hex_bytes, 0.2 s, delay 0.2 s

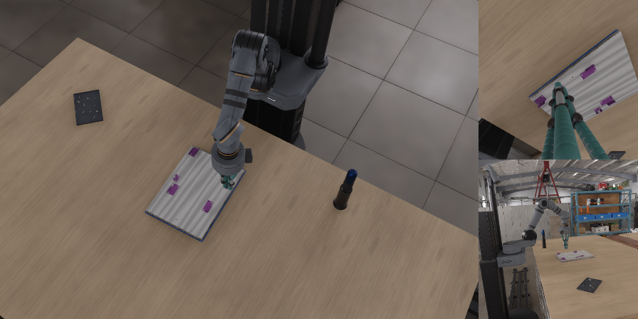R -12 1410 799, 0 100 0, -40 0 -92, 3. Base. Camera 1475, 1 84 54, 100 -2 0

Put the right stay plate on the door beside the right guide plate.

78988685A8017F9627FF2800800800
